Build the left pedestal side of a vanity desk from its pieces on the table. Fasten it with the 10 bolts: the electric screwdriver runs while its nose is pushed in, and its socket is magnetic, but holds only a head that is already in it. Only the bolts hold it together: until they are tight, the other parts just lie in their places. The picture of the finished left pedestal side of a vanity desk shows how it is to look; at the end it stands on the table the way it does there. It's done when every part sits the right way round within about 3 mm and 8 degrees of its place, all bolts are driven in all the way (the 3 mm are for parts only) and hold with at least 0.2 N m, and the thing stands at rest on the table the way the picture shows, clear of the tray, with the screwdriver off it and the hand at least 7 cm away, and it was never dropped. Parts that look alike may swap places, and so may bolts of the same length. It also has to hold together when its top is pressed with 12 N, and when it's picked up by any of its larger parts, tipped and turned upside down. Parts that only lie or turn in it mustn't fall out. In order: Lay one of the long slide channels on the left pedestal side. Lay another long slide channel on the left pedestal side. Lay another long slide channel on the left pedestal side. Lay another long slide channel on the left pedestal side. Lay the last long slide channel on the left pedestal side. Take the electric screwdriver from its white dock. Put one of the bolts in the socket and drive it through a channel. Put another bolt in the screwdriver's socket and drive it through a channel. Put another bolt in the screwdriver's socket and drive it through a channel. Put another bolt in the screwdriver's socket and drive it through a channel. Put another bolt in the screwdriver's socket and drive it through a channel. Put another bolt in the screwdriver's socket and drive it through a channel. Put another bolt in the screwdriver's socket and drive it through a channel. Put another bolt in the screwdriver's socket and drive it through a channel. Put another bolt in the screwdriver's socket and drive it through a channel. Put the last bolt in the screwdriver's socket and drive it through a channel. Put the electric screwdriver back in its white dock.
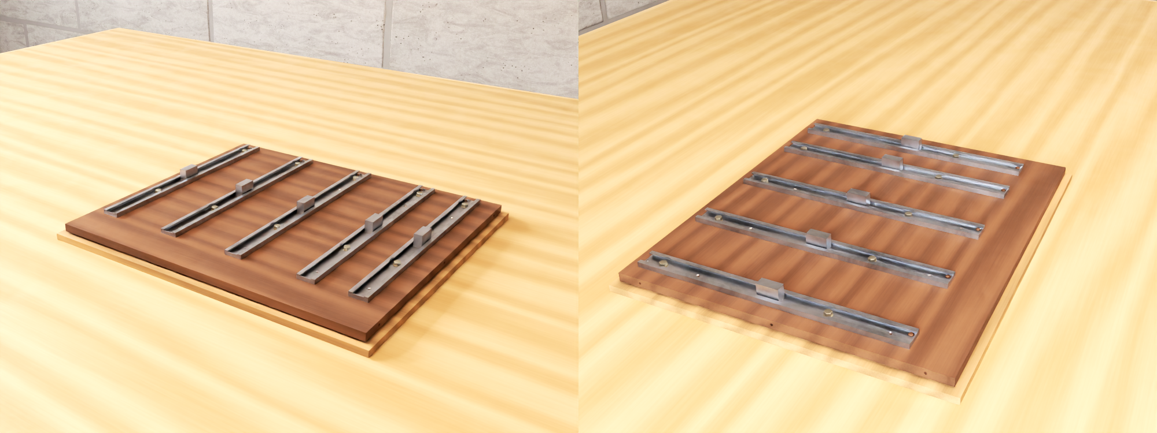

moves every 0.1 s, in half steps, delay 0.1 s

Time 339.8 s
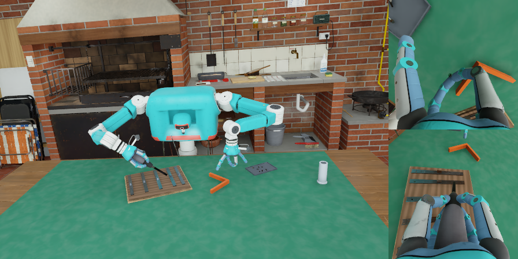C520 R426662589580560504472542413023t500483623i517500623m500519622r481500623e354640653 L537679600497600499533501405000t500505611i587500616m500494612r414500616e602624636

R503544456498500469500i470495479m499473483r530496480 L439496479496602500500
R526546474498500484500i470495480m499473484r530496481 L440496482496600500500
R540542486i470495480m499473484r530496481 L440496482495600502500
R545536495500500500500i470495480m499473484r530496481 L439496479493600501500
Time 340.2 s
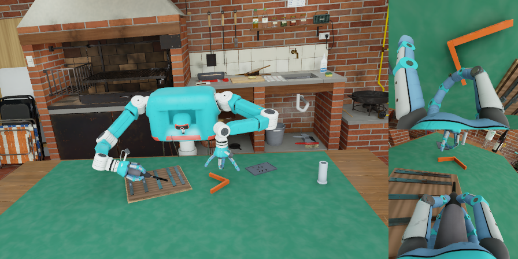C520 R425671579592539503483547413023t500483623i517500623m500519622r481500623e365649649 L525679596495600500467498406000t500505611i587500616m500494612r414500616e591627627

R538522498i470495480m499473484r530496481 L439496479493600501500
R526512500i470495480m499473484r530496481 L440494482493600501500
R513504501i470495480m499473484r530496481 L438496483493600501500
R504498502i470495480m499473484r530496481 L436498482491600501500
